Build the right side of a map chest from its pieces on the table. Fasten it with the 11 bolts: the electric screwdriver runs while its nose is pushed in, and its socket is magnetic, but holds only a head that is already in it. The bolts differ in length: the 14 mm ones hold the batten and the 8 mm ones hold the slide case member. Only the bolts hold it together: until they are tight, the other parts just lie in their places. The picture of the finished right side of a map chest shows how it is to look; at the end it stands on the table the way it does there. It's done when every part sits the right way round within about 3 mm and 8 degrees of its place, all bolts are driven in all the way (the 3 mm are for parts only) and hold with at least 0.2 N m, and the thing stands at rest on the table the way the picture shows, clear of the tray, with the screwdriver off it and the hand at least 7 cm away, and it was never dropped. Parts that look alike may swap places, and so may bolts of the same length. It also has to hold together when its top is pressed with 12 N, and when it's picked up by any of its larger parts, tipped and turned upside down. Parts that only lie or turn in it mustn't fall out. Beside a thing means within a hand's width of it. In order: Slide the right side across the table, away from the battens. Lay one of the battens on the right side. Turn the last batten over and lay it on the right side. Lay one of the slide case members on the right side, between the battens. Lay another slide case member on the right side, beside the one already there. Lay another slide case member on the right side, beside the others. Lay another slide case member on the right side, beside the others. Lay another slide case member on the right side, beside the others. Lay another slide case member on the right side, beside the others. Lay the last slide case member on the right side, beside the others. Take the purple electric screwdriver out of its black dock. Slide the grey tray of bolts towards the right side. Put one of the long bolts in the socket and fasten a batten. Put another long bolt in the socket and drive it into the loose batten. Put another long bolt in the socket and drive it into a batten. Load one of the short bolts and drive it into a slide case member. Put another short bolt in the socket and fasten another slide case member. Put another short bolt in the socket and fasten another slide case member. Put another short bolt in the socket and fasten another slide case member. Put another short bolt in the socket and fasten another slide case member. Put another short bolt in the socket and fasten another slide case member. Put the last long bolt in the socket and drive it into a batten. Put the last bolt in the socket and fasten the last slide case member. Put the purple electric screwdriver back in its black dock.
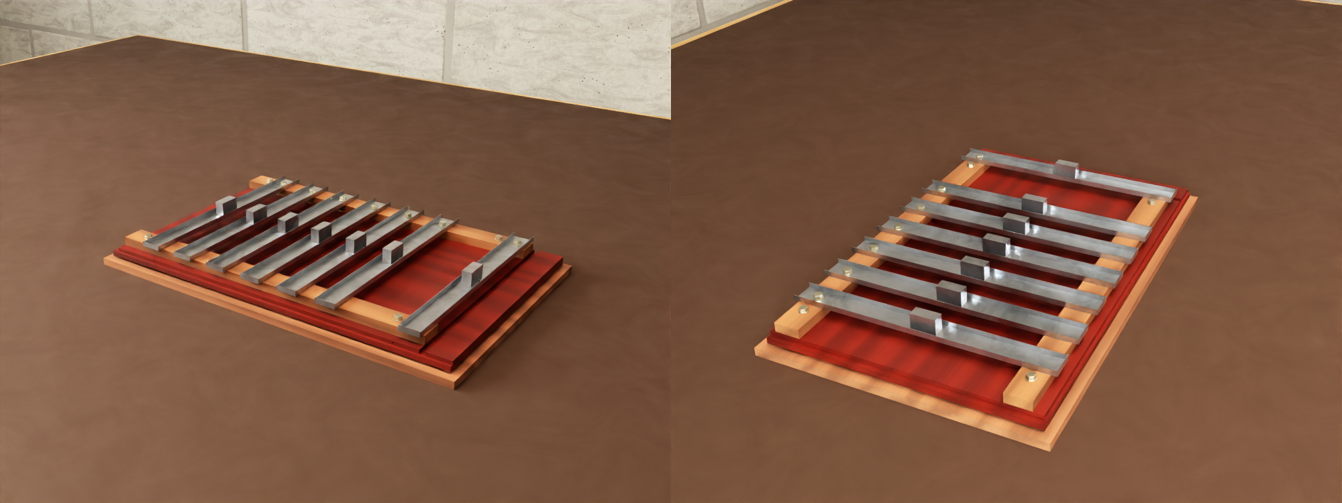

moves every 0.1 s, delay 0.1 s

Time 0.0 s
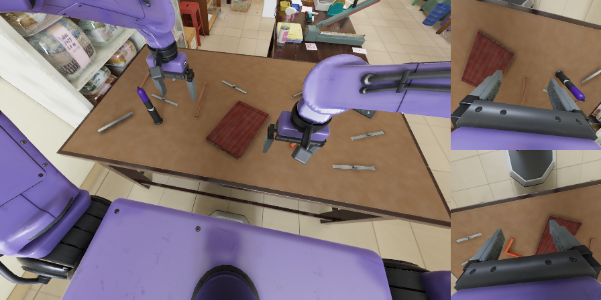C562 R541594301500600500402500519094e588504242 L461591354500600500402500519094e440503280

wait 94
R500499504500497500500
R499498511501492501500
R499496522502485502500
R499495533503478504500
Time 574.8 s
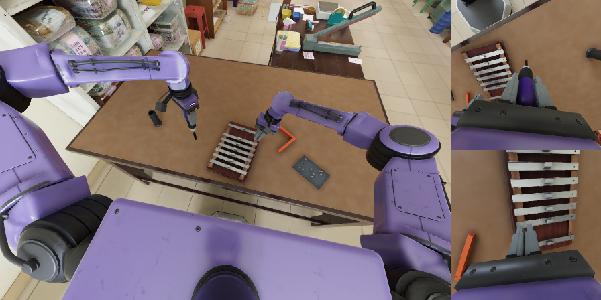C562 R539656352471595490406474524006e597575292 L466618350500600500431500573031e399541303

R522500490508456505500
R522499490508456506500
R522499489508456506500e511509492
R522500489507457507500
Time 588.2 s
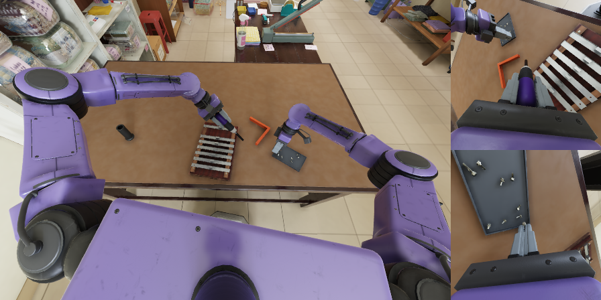C562 R562669342478595476447468422002e605588283 L502635358561578487424553463031e409558316

R479499505494551489500
R479500505494552490500
R479500506494552490500e494491506
R479500507494552491500
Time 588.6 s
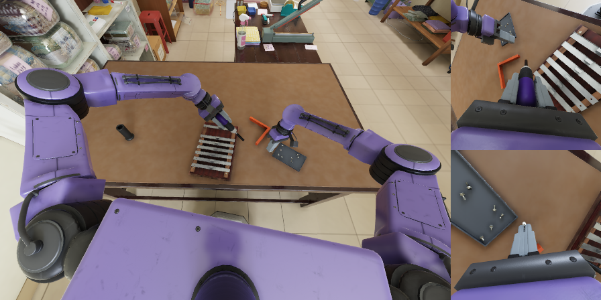C562 R555669344478596482410473467002e604584286 L502635358561578487424553463031e409558316

R479499507494551492500
R479498507495551493500e492490507
R479498506494552494500
R479498506494552495500
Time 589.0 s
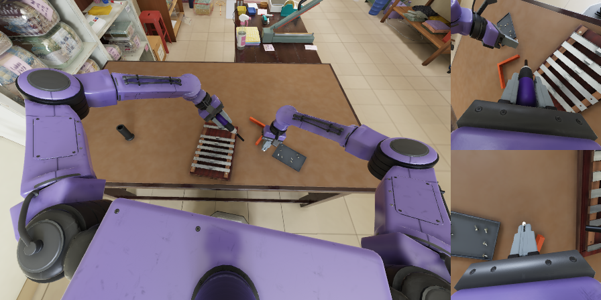C562 R548669346478597488405481523002e602581288 L502636358561578487424553463031e409559316

R479499506494552496500e491489508
R479498506494552497500
R481499506494552497500e490489507
R481498506494552498500
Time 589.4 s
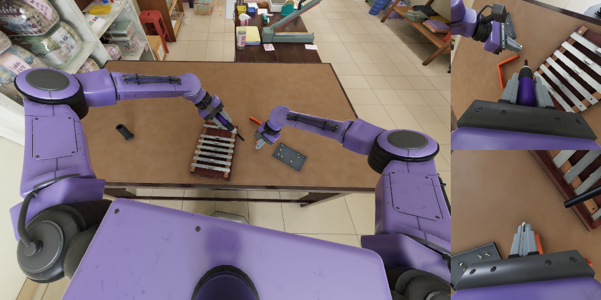C562 R541667348477597494433489573002e598576291 L502634358561578487424553463031e409558316

R482499505494552499500e488488507
R481499505494552500500
R483499505495548500500e488488506
R484499504495543501500
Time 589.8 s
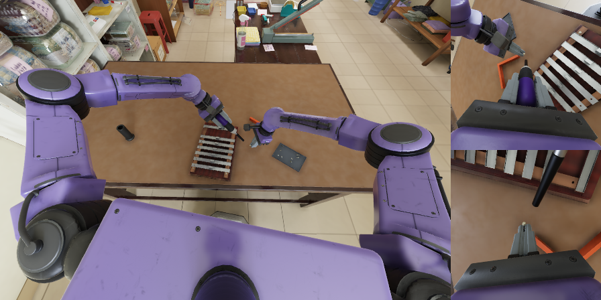C562 R535669350477597501484496599002e594574293 L502636358561578487424553463031e409559316

R488499503497533501500
R491499502498523501500
R495500501499513501500
hold
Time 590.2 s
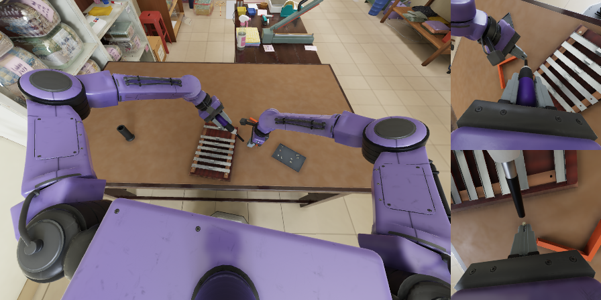C562 R531669351478597505521500598002e591571295 L502637358561578487424553463031e410559316

hold
hold
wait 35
R499498500
R497496500
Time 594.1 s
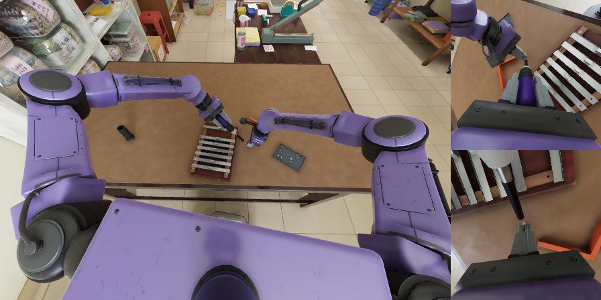C562 R531669351477597506524500597002e590571295 L502637358561578487424553463031e410559316

R494492501
R491489501
R491489501
R492490501
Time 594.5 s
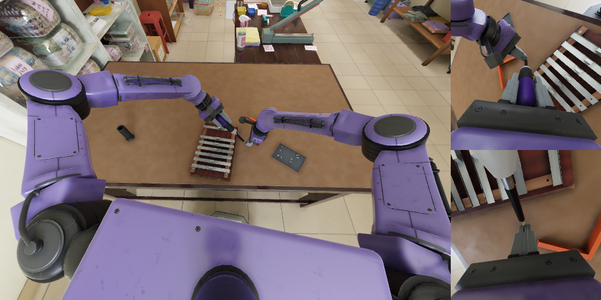C562 R529667351477597506524500597002e589569295 L502637358561578487424553463031e410559316

R494492501
Re500501500
R498497501
hold
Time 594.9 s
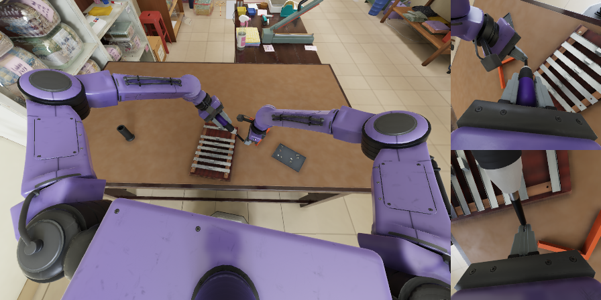C562 R527665352478597505524500597002e588568296 L502636358561578487424553463031e410559316

hold
R498498501
R497499499
R497499498
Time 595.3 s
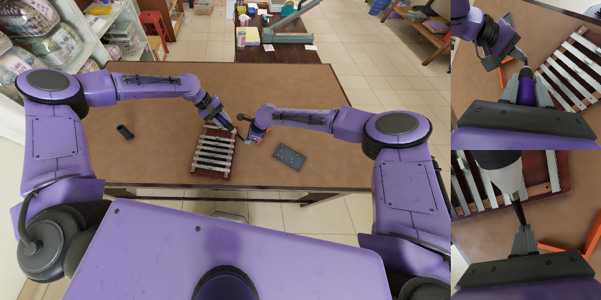C562 R527664352478597505524500597002e588568296 L502635358561578487424553463031e409558316

R498498497
R500497497
R501496499
R502496500
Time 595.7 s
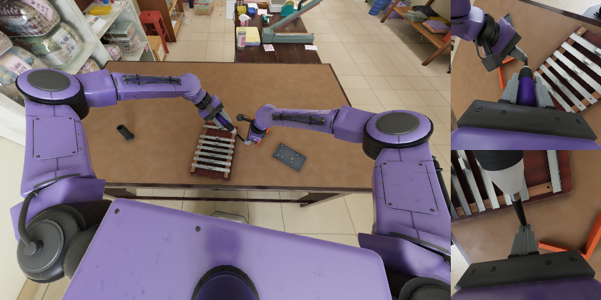C562 R527664351478597506524500597002e589567296 L502635358561578486424553463031e409558316

R501497502
R500498503
R499500503
R497500503 L500501499500500501500
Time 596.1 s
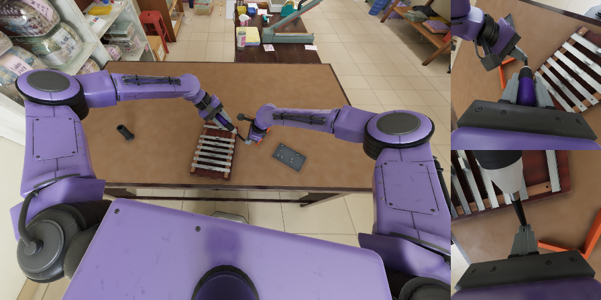C562 R527664352478597505524500597002e589567296 L502635358562577487425554463031e409559316

R497501501
R497500499
R498500496
R499498496
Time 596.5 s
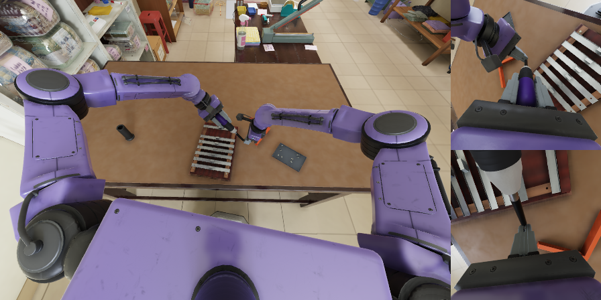C562 R527664352478597505524500597002e588568296 L502635358561578487424554463031e409558316

R500498497
R501497500 L502499500501501499500
R500498501 L501500500507509498500
R499497501 L501500501516519496500
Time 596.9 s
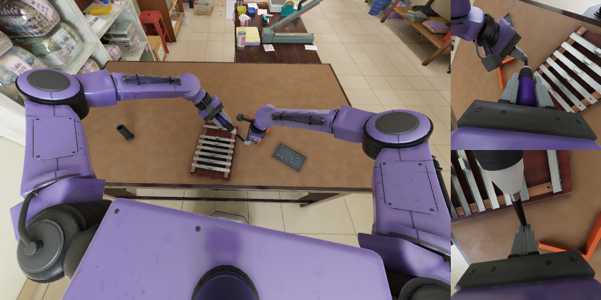C562 R527664351478597506524500597002e588567296 L502635358561578486424554463031e409559316

L501500500525531493500
L501500500532539492500
L501500500536544491500e492521498
L501500500538546490500
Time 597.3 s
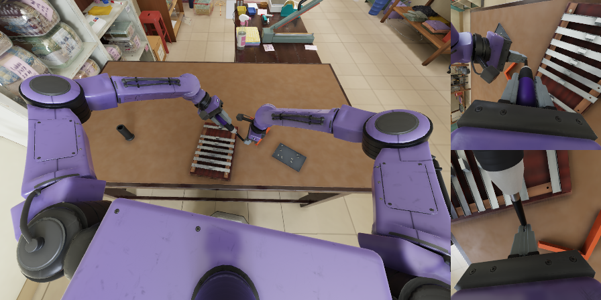C562 R527664352478597505524500597002e588567296 L502635358562577487423563505031e408562316

L501500500535543491500
R499498500 L500500500531537492500
L500499500521525495500
L500499500512514497500
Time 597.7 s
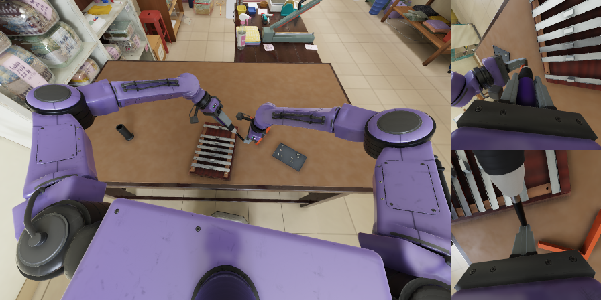C562 R527663352478597506524500597000e588566296 L502634358563576486444557561031e406567315

hold
hold
hold
hold
hold
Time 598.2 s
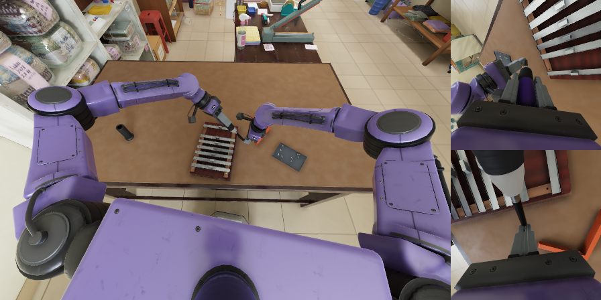C562 R526663352477597506524500597002e588566296 L502634358563576486451554568031e405568315

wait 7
L500500500
hold
hold
R500500500500500500514
R500500500500500500509
hold
hold
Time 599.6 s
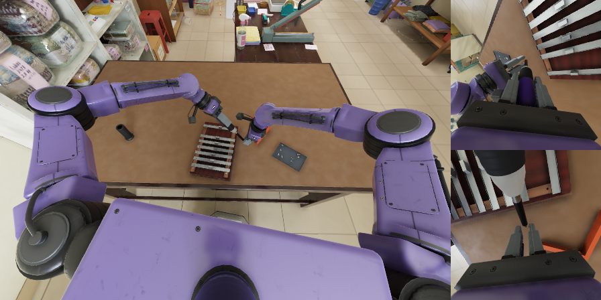C562 R526663352477597506524500597012e588566296 L502635358563576486450553568031e405568315

hold
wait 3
R500501499 L499498500
R502503499 L498496500
R504505498 L497494501
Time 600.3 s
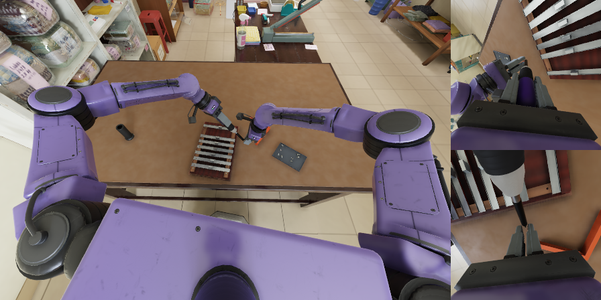C562 R527663352477597506524500597011e588567296 L502634358563576486450553568031e405568315

R506506498 L496490503500500502500
R504505497500500501495 L496487505501500506500
R498501495500498502500 L499482510503500512500
R488497493500497505500 L504480514505500518500
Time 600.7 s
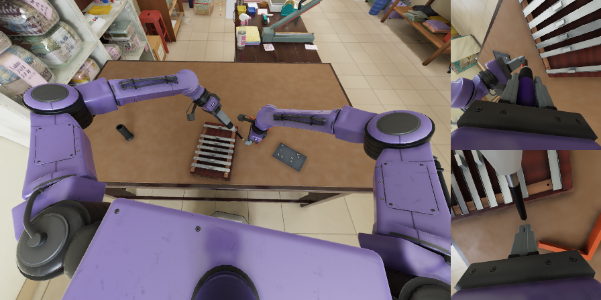C562 R528665351477597506524500597001e589567295 L501632360560579487449551569031e405566315

R474493490500494509500 L513479518507500526500
R461490486500492513500e503511499 L520483520508499532500
R448487481500490517500 L526489521509499535500e580466514
R441486478500488520500 L527495520509499534500
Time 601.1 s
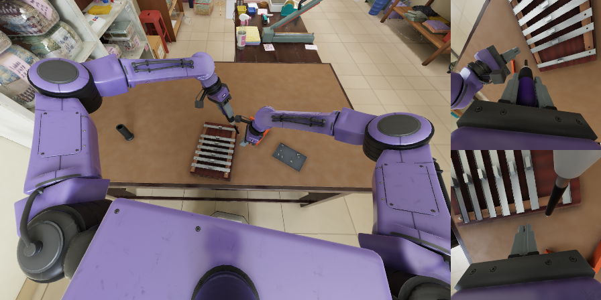C562 R519663348467594504517502598001e590569295 L505626365536593493437530571031e418555319

R436485476501488522500 L523500516508500528500
R435485477502488522500e496526500 L517503511506500521500
R437487478502489522500 L510505506504500513500
R442491480503490520500 L505505503
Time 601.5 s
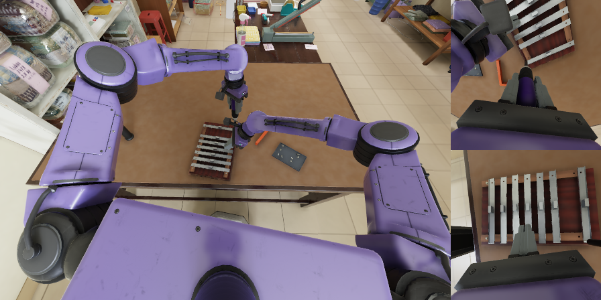C562 R499658341446584499503504600001e589575295 L512626371505600500431503573031e442549321

R453496485502492516500 L502503501
R465501489502495512500
R479505494501497508500
R490506496
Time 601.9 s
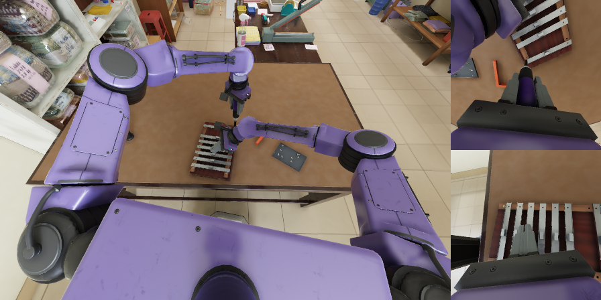C562 R484657336433574495494501600001e586583295 L513627371502600502431500573031e447550321

L500499499500500501500
R499502499
hold
hold
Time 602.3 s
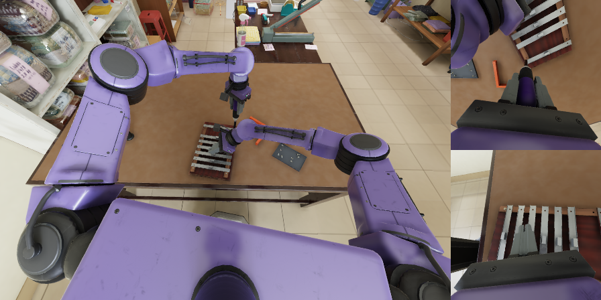C562 R483658335431572495493501600001e585587295 L513627371501600502431500573031e447550321

hold
hold
hold
hold
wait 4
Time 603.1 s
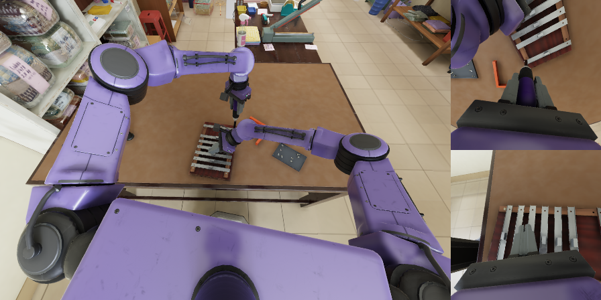C562 R483658335431572495493501600001e585587295 L513627371501600502431499573031e448550321

hold
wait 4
R500500499
hold
hold
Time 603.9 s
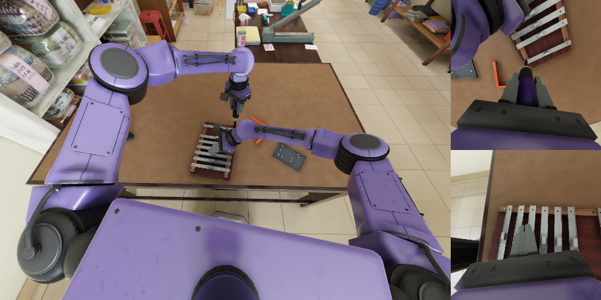C562 R483658335431572495493501600001e585587295 L513627371501600502431499573031e448550321

hold
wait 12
L500499500
L500501499
L499504499
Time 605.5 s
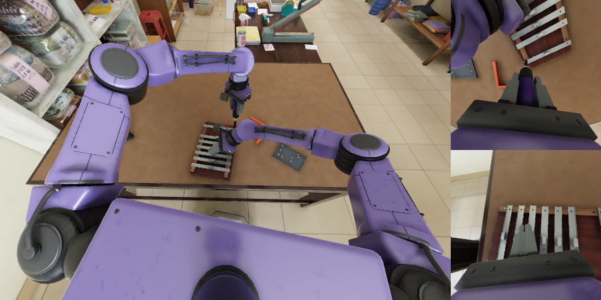C562 R483658335431572495493501600001e585587295 L513627371501600502431499573031e448550321

L499506499
L498507499
L499508499
L500508498
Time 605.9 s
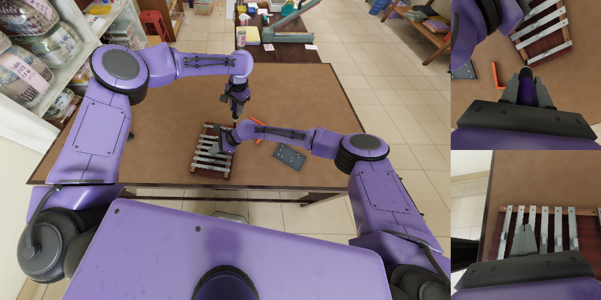C562 R483658335431572495493501600001e585587295 L512630371501600502431499573031e448551321

L500507498
L500506499
L500504499
hold
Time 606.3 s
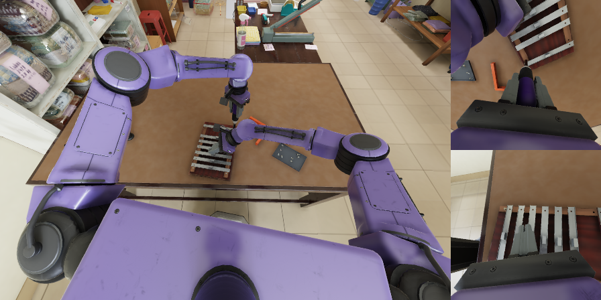C562 R483658335431572495493501600001e585587295 L512632371501600502431499573031e448551321

hold
hold
L500499500
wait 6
L500500500
L501502500
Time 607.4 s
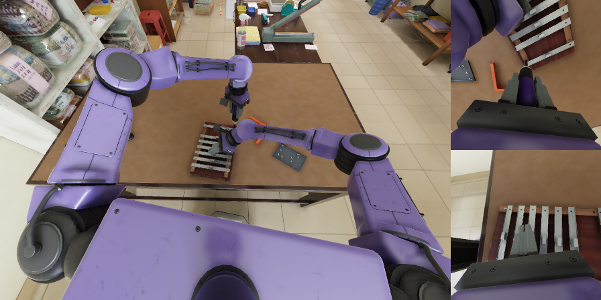C562 R483658335431572495493501600001e585587295 L512633371501600502431499573031e448552321

L501504500
L501505500
L500505500
L499505499
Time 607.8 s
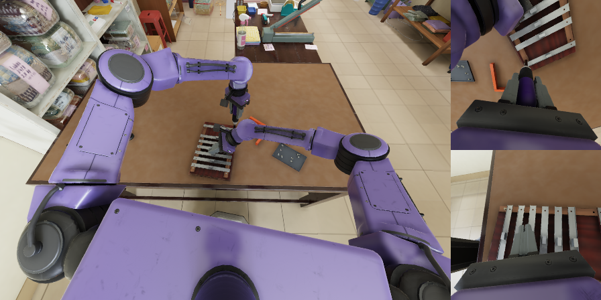C562 R483658335431572495493501600001e585587295 L513634371501600502431499573031e448553322

L499505499
L499506500
hold
L500505500500500500500
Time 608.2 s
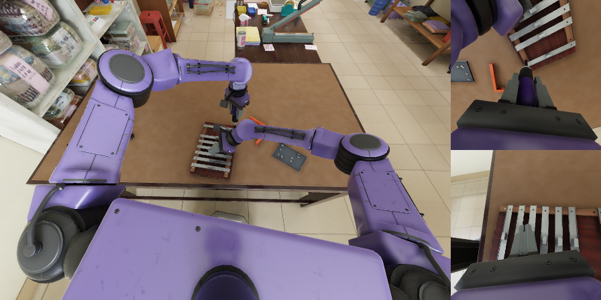C562 R483658335431572495493500600001e585587295 L512635371501600502431499572031e448553322

L500505499
hold
hold
hold
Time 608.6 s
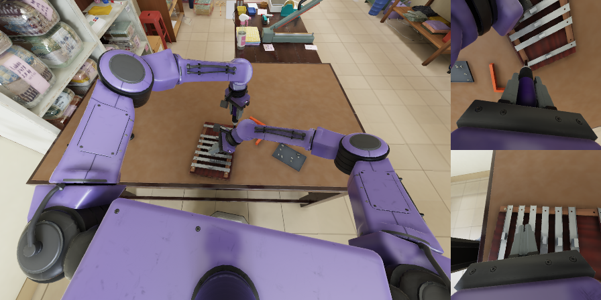C562 R483658335431572495493500600001e585587296 L512635371501600502431499573031e449553322

hold
hold
L500504500
hold
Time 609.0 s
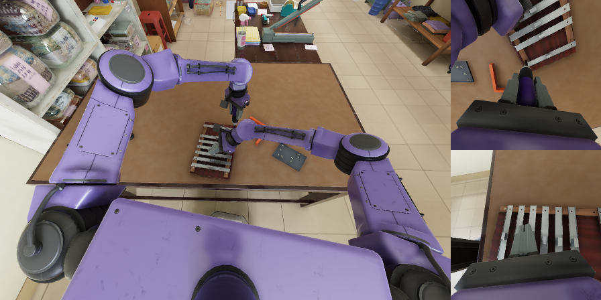C562 R483658335431572495493500600001e585587295 L512635371501600502431499573031e448553322

L500505500e498506502
Re501503499
hold
L500505500
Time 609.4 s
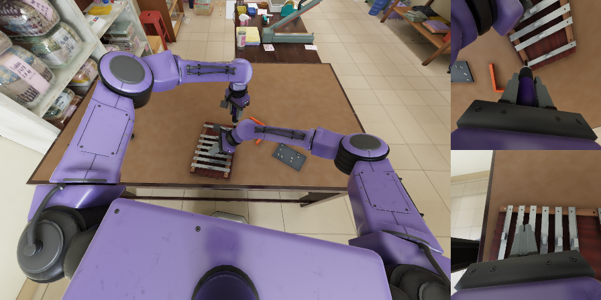C562 R483658335431572495493500600001e585587295 L513635371501600502431499572031e448554322

hold
L500505500
L499506500
hold
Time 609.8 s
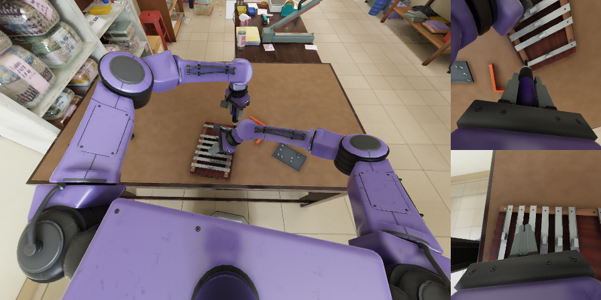C562 R483658335431572495493500600001e586587295 L513635371501600502431499572031e448554322

hold
hold
hold
hold
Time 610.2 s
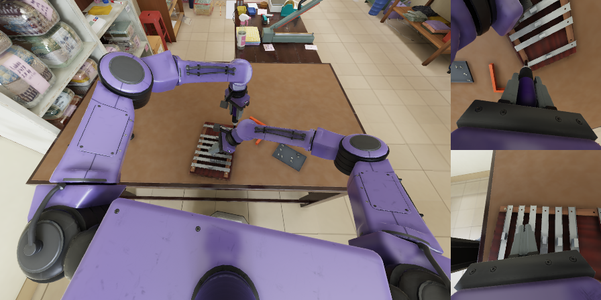C562 R483658335431572495493500600001e586587295 L512636371501600502431499572031e448554323

hold
hold
hold
R500502501
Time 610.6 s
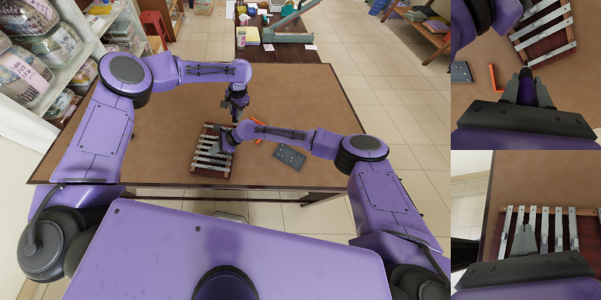C562 R483658335431572495493500600001e586587295 L512636371501600502431499572031e448554323

R501504502
R501507503
R502510503
R502511503
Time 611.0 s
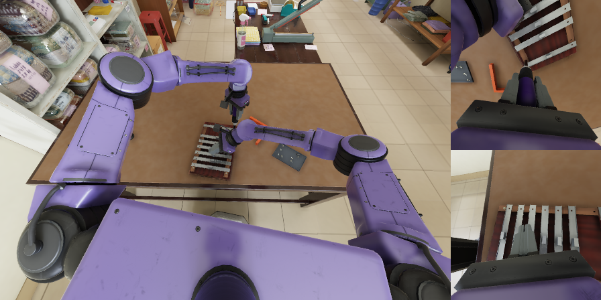C562 R483659336431572495493500600001e585588295 L512636371501600502431499572031e448554323

R502510502 L499504501
R501509502
R500508501
hold
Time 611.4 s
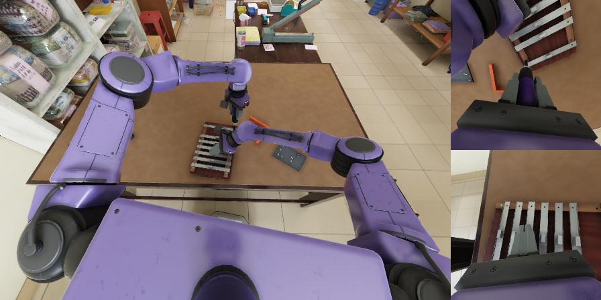C562 R483663336431572495493500600001e585590295 L512636371501600502431499573031e448554323

R499504500 L500504501
hold
L500505501
hold
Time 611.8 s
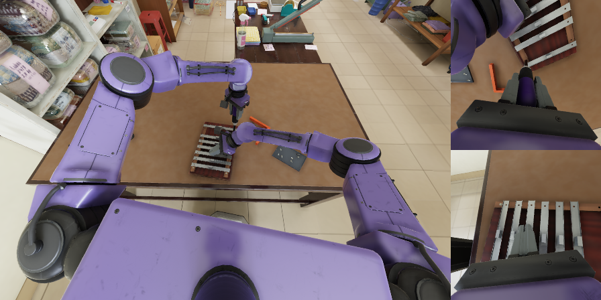C562 R483664336431572495493501600001e584591295 L513636371501600502431499573031e448555323

L499505500
hold
hold
hold
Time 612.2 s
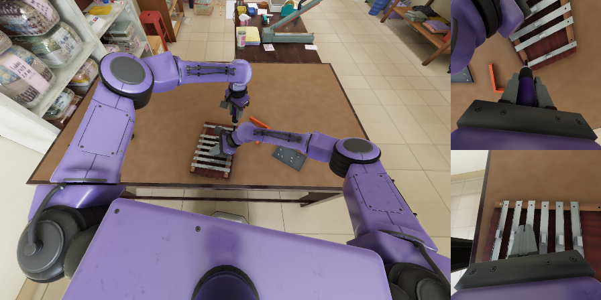C562 R483664336431572495493500600001e584591295 L512636371501600502431499573031e448555323

L500505500
hold
hold
hold
